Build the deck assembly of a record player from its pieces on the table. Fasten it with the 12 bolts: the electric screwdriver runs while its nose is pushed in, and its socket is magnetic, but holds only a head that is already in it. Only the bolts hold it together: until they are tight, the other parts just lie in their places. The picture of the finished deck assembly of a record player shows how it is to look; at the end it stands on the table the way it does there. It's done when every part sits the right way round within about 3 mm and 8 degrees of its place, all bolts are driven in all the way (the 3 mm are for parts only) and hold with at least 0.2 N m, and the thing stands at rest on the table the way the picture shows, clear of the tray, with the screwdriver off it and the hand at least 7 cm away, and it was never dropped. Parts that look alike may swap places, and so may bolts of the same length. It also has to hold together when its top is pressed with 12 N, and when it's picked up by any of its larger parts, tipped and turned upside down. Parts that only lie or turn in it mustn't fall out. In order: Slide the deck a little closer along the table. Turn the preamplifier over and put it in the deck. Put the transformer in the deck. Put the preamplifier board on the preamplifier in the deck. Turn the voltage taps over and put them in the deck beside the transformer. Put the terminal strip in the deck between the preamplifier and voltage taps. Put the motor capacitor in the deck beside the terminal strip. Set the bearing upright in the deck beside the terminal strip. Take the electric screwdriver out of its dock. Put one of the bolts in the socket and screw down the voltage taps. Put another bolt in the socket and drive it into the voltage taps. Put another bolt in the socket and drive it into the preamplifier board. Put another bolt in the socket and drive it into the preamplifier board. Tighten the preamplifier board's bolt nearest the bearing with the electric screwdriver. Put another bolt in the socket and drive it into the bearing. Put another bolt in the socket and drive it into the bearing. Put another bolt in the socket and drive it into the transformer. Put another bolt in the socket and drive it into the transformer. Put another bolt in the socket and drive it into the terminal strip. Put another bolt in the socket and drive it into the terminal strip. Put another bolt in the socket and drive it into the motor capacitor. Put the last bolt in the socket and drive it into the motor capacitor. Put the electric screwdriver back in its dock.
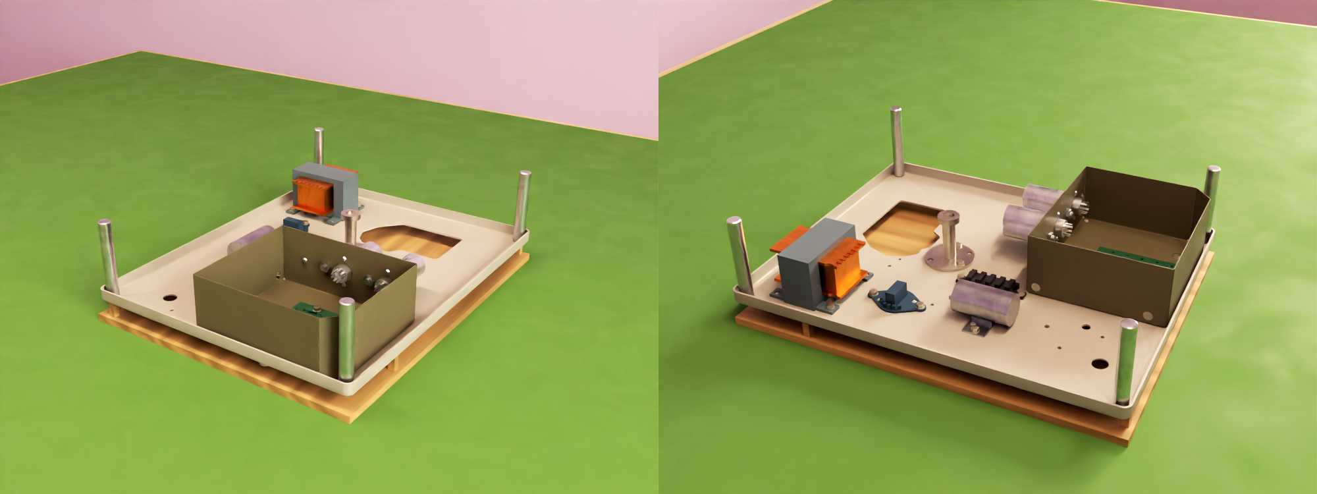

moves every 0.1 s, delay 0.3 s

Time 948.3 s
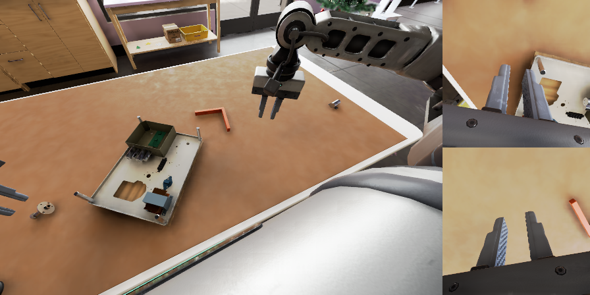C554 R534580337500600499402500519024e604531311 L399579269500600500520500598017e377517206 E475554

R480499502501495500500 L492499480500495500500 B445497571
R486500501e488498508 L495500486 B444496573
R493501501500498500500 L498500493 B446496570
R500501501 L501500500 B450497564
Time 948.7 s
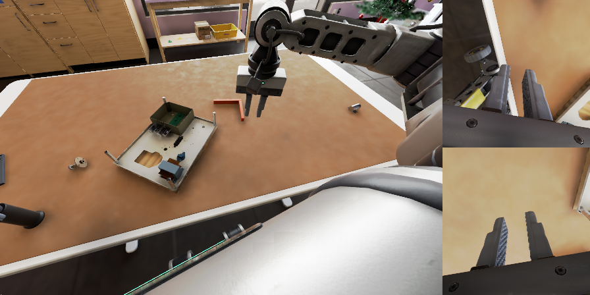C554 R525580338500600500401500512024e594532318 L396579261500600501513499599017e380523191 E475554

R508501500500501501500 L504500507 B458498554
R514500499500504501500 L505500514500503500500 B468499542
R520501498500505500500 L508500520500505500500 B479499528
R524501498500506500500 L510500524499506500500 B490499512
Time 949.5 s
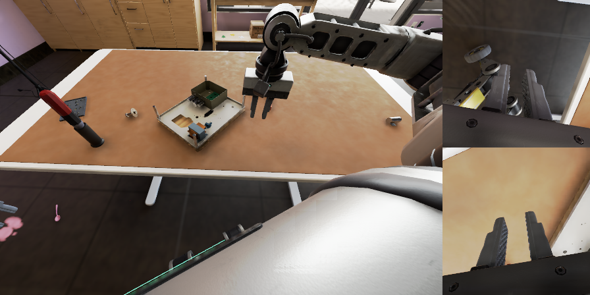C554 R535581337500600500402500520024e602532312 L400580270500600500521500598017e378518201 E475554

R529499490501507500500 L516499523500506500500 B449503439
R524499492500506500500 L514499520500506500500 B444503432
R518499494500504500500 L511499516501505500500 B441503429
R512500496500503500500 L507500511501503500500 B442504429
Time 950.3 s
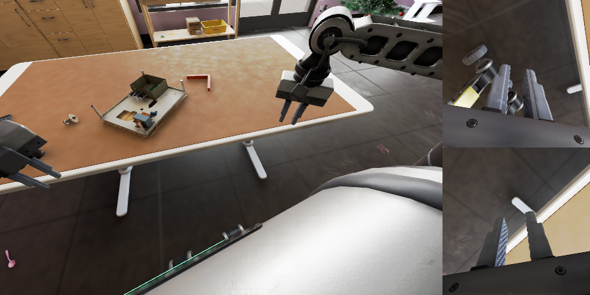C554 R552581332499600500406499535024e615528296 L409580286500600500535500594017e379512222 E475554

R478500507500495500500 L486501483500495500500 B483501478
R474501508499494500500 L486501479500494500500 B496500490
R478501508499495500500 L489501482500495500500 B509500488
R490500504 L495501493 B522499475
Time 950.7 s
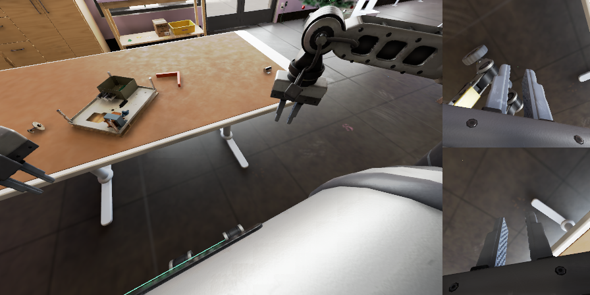C554 R546581333500600500405500530024e611530302 L405580281500600501531499595017e378514215 E475554

R507500499500502500500 L503500508499502500500 B533499459
R518501495500505500500 L509500518499505500500 B543498445
R521501493500506500500 L510500521499506500500 B550497435
R519501493500505500500 L509501519500505500500 B554496429
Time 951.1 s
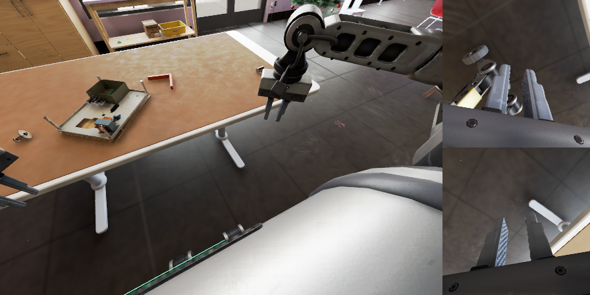C554 R543580335500600500404500527024e609531306 L403580278500600501528499596017e378515211 E475554

R515501494500504500500 L508500514500504500500 B556496427
R509500496 L505500508 B555496429
R502500499 L501500502 B552497434
R496500501500499500500 L498500496501499500500 B545497442
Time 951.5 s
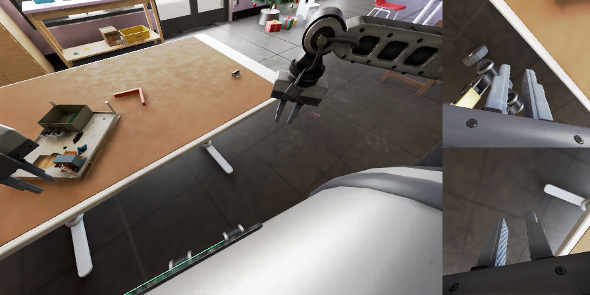C554 R550581331500600500406500534024e614529298 L407580285500600500535500594017e378513220 E475554

R491500503500497500500 L496499491501498500500 B536498453
R487499506500496500500 L493499485500496500500 B525499467
R481499507500495500500 L490500480500494500500 B513500483
R475499507500494500500 L488500476500493500500 B507500500
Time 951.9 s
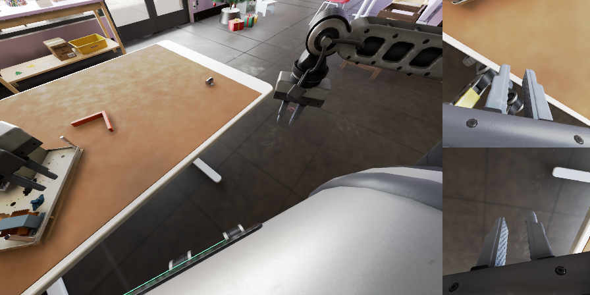C554 R549581331500600500406500533024e614529299 L407580284500600500534500594017e378513218 E475554

R473499508500493500500 L488499473500493500500 B512500516
R471500509500492500500e477502524 L487500473500493500500 B525501532
R470501509500492500500 L487502475500493500500e503511467 B539502546
R472500508500493500500 L489501476500493500500 B549503557
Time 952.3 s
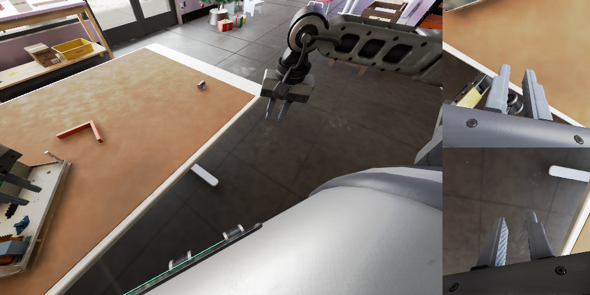C554 R539580336499600500403500524024e606532309 L402580275500600500525500597017e377517208 E475554

R477500506500494500500 L493500478500494500500 B556503565
R482500505500495500500 L495501482499495500500 B560503571
R487501503500497500500 L496501488499496500500 B562504573
R492500502501498500500 L497500493 B559504570
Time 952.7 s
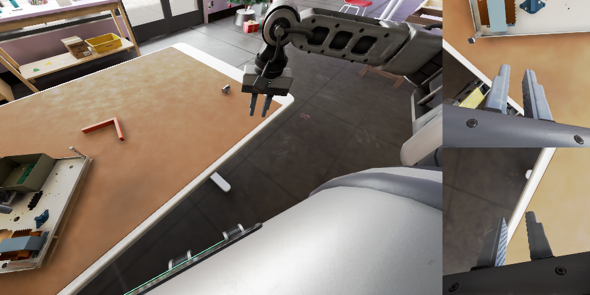C554 R527579339500600499401500513024e601531311 L397579263500600501514499599017e379521194 E475554

R498500499 L499500498 B554504564
R505499498500501500500 L501499504500501500500 B545503555
R512500497500504500500 L503499511500503500500 B535501542
R518500496500505500500 L506500516500505500500 B523500527
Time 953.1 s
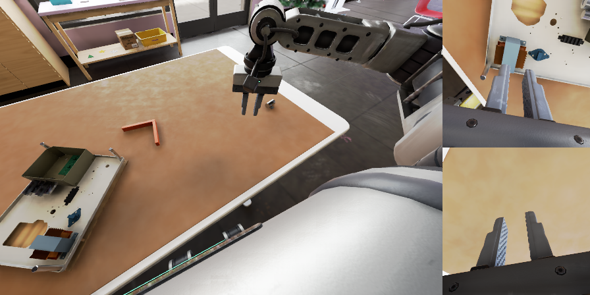C554 R525579339500600500401500511024e597532314 L397579261500600500512500599017e380523190 E475554

R524499494501506500500 L509500520500506500500 B510500512
R525499493500506500500 L509499522500506500500
R521499493500505500500 L508499519501505500500
R513500496500504500500 L506500513501504500500
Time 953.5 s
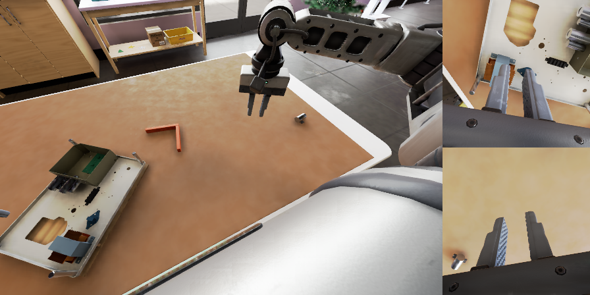C554 R533579337500600500402500518024e600531314 L399579268500600500519500598017e378519198 E475554

R506501499 L502500507
hold
L500500500
hold
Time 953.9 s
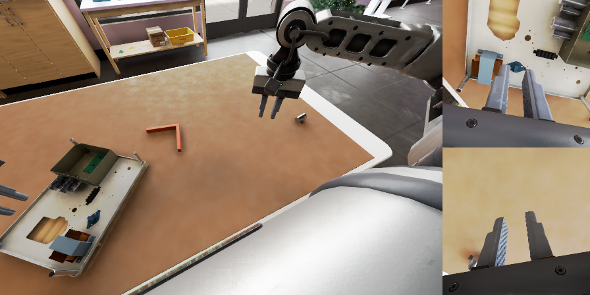C554 R538579336500600500403500523024e605530310 L401579273500600501524499597017e378516205 E475554

R501500499
L500500500
R500500500
hold
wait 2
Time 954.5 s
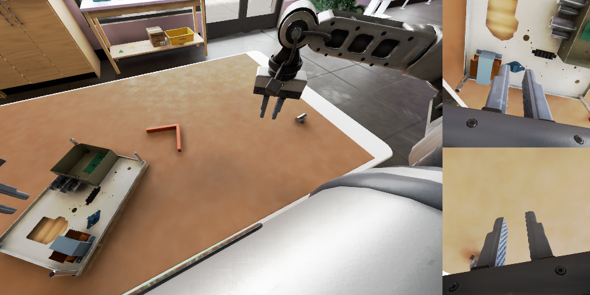C554 R538579336500600500403500523024e605530309 L401579273500600501524499597017e378516205 E475554

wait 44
R504503503500502500503
R512508508500505500500
R522513515500509500505
R530516521500512500500
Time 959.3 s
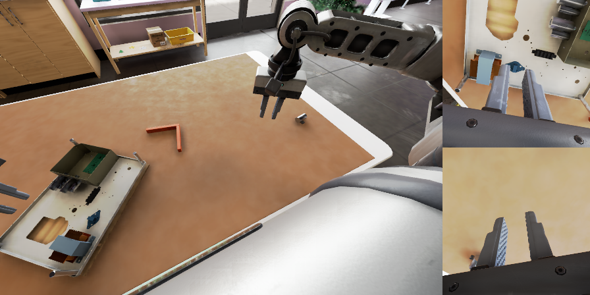C554 R538580336500600500403500523025e605531309 L401579273500600501524499597017e378516205 E475554

R535518525500514500505
R536520526500515500500
R537521525501515500505
R537521525501515500500
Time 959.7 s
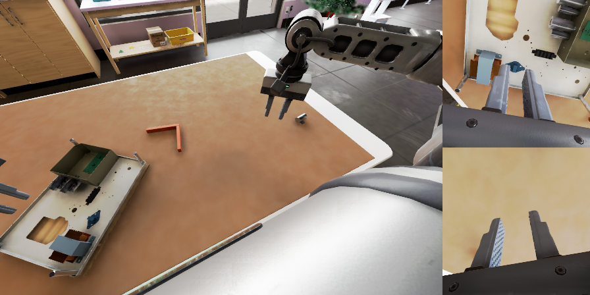C554 R548585343500600499407500537037e610531304 L401579273500600501524499597017e378516205 E475554

R537519525500514500505
R537518525500514500500
R536518524501515500504
R536518524501515500500
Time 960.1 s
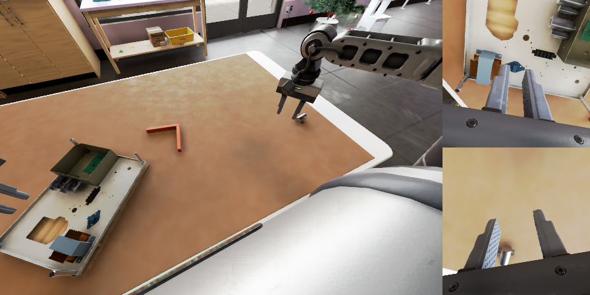C554 R564594354500600500417500556047e612531301 L401579273500600501524499597017e378516205 E475554

R536518525500515499505
R536519525500514499500
R531518521501512500503
R523514516501510500500
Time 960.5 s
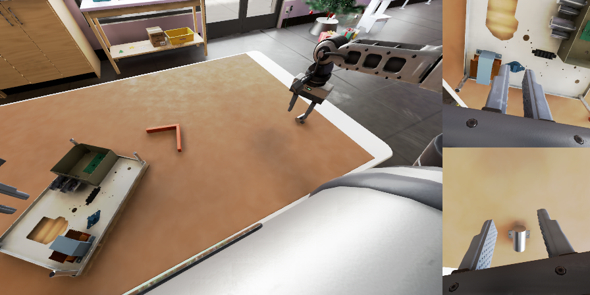C554 R580602364499600500432500573056e612533301 L401579273500600501524499597017e378516205 E475554

R513509510501506500500
R506504505
R501500501
hold
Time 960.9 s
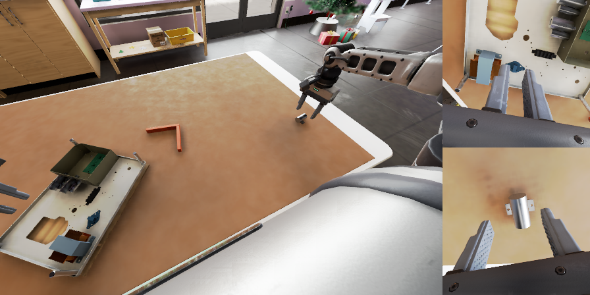C554 R592609372499600500445500584059e609535304 L401579273500600501524499597017e378516205 E475554

hold
hold
hold
hold
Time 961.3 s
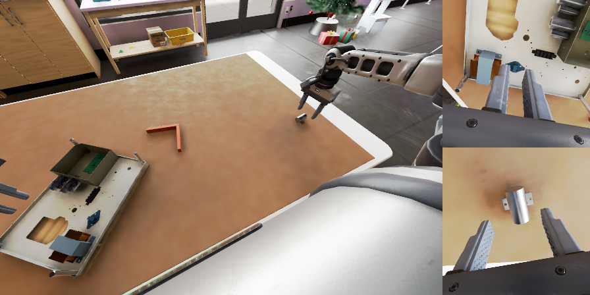C554 R593609372500600500445499584059e609535304 L401579273500600501524499597017e378516205 E475554

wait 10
R499501500500500500491
R495505498
R492510497500500499491
R494513498
R498515499500500500497
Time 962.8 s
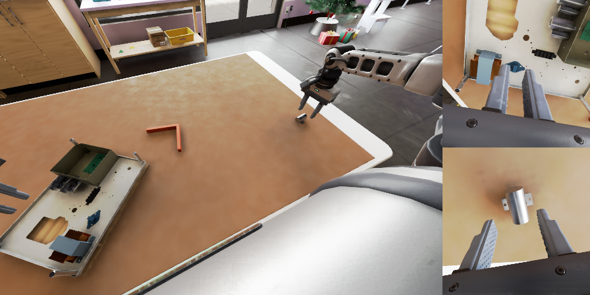C554 R592610372500600500445499584050e609536304 L401579273500600501524499597017e378516205 E475554

R501514500500500500500
R501511500e497500504
R500507500
hold
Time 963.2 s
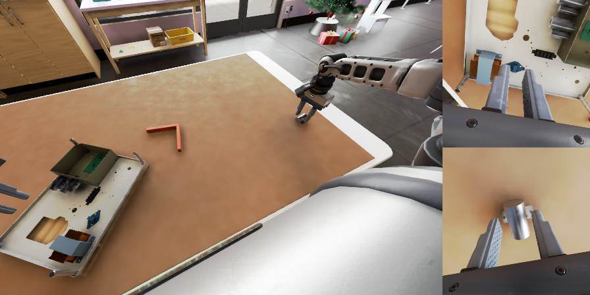C554 R590616372500600500446500584037e608537305 L401579273500600501524499597017e378516205 E475554

hold
R500499500500500500473
hold
hold
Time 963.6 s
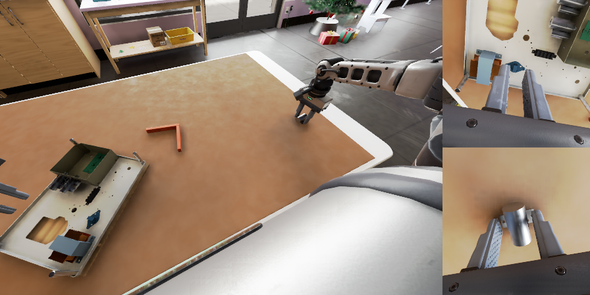C554 R590617372500600500445500584037e607537306 L401579273500600501524499597017e378516205 E475554

hold
hold
R500500500
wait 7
R499497500
R498488499
R494479495
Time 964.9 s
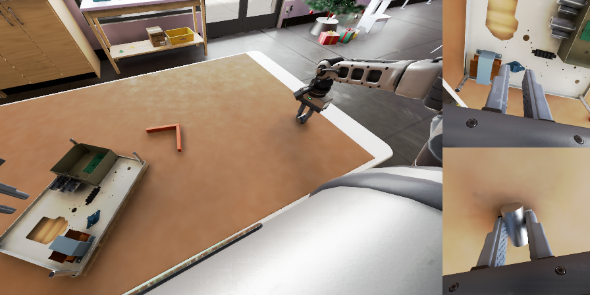C554 R591617372500600500445500584023e607537306 L401579273500600501524499597017e378516205 E475554

R484475487
R473475481
R467476477
R464476476
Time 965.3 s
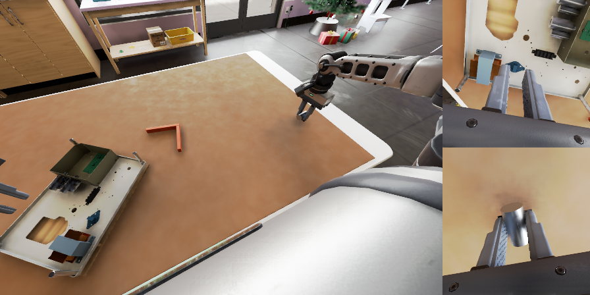C554 R587610369500600501445500584023e610534304 L401579273500600501524499597017e378516205 E475554

R464477475
R464477474
R464476474
R463476474499500501500
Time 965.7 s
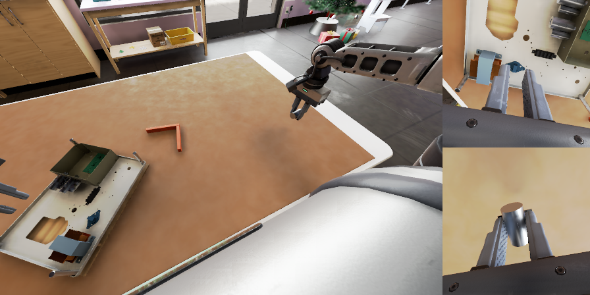C554 R572600359501600501445500584023e612532301 L401579273500600501524499597017e378516205 E475554

R461478473
R460479473
R459478473
R462478475
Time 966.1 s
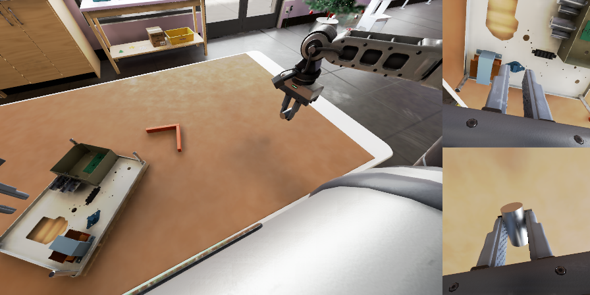C554 R556590348500600500446500584023e612531302 L401579273500600501524499597017e378516205 E475554

R470482480e487497515
R480488486
R490494493
hold
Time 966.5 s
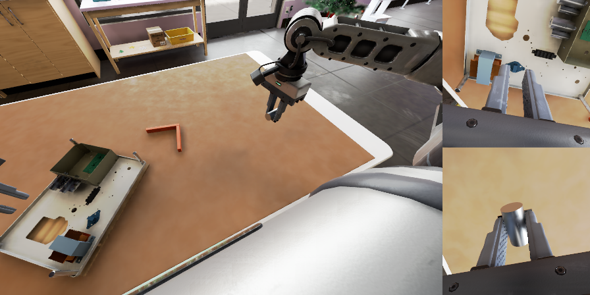C554 R540580337500600500445500584023e606531308 L401579273500600501524499597017e378516205 E475554

hold
hold
hold
hold
hold
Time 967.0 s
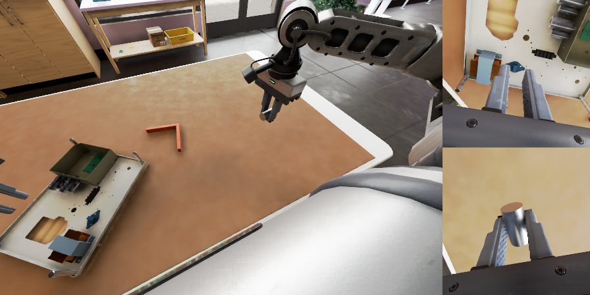C554 R538579336500600500445500584023e605530309 L401579273500600501524499597017e378516205 E475554

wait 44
R501500500 L500500501 B497500495
R505500499500501500500 L502500505500501500500 B492500486
R512500496500503500500 L506500510500503500500 B485500475
R517500494500504500500 L509499514500504500500 B478501464
R519500494500505500500 L510499516500505500500 B472501454
R519499494500505500500 L510499516501505500500 B467502446
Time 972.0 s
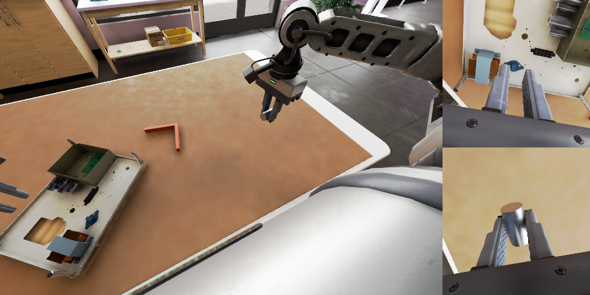C554 R540579336500600500446500584023e608530305 L402579275501600501525499597017e378515208 E475554

R518499494500504500500 L510500515500504500500 B463502438
R516500494500504500500 L509500514500504500500 B459503431
R514500495500504500500 L509500513501504500500 B456503426
R512499496500503500500 L507500510501503500500 B454503422
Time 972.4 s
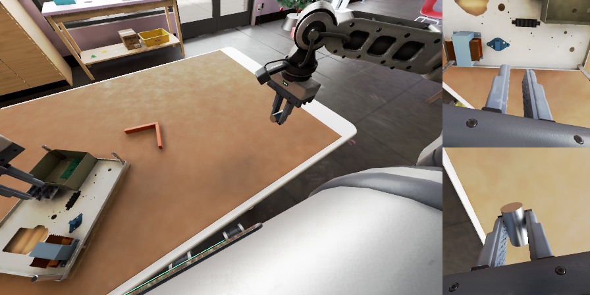C554 R548579333500600500452500588023e615529296 L406579281501600501531499595017e379513217 E475554

R509499496 L505500507500502500500 B452503420
R507500497500501500500 L504500505 B452504419
L502500503 B452504420
B454503422
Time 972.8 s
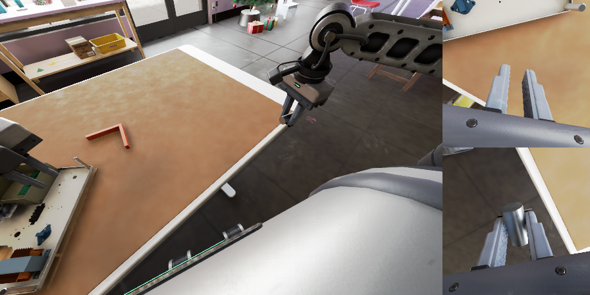C554 R553579331500600500457500590023e619528290 L409579286501600501536499593017e380511223 E475554

R497499501 L498500498 B456503426
R494500502500499499500 L496500495 B460503432
R491499503500498499500 L494500492500498500500 B463502439
R489500504500498500500 L493500491500497500500 B468501446
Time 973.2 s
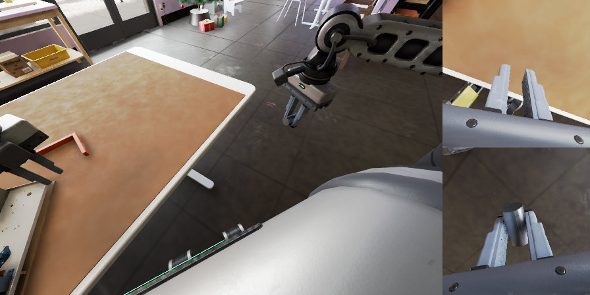C554 R554579331500600500457500590023e619528290 L410579288501600500536499593017e380511224 E475554

R487500505500497500500 L493500489500497500500 B473501455
R484500505500496500500 L491501487500496500500 B479501465
R482499506500496500500 L489501485500496500500 B486501475
R481500506500496500500 L489500484500496500500e499503479 B492500486
